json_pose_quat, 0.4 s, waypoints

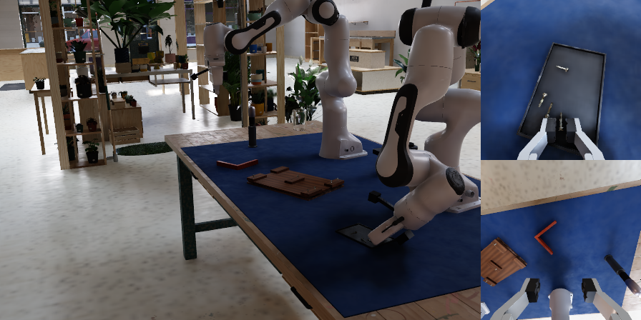R 591 -454 330, 0 0 -100, -17 -99 0, 50. L 413 548 21, 33 -61 -72, -88 -47 0, 12. Camera 1181 1678 610, -30 -92 -26, -95 32 -3
{"right": {"position": [0.591, -0.454, 0.330], "rotation": [0.002, -0.996, 0.084, 0.000], "gripper": 0.050}, "left": {"position": [0.413, 0.548, 0.021], "rotation": [0.193, 0.796, -0.475, 0.322], "gripper": 0.012}}

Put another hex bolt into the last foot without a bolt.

{"right": {"rotation": [0.001, -0.997, 0.082, 0.000]}, "left": {"position": [0.413, 0.549, 0.018], "rotation": [0.192, 0.795, -0.478, 0.321]}}
